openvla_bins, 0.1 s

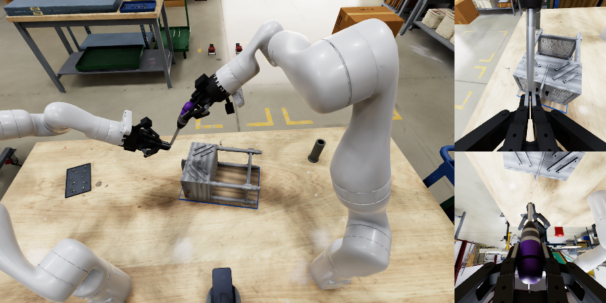R -119 -126 708, -76 45 47, 7 77 -63, 33. L -228 -22 818, 76 22 62, 22 80 -56, 2. Camera 821, 0 -63 -77

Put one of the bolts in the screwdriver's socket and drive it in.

128 128 128 128 128 128 65 128 128 128 128 128 128 50
